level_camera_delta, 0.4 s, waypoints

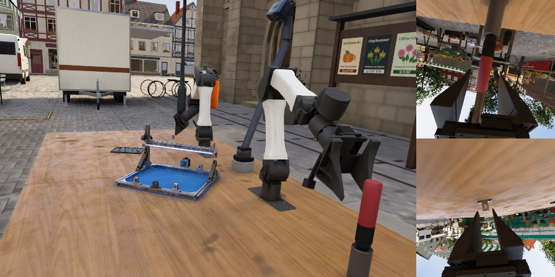R -168 371 1823, -74 67 7, -9 1 -100, 28. L 310 230 590, 18 42 -89, 98 0 20, 60. Camera 408, 1 21 98, 100 -5 0

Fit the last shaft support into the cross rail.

R484514501499500500500 L500500500
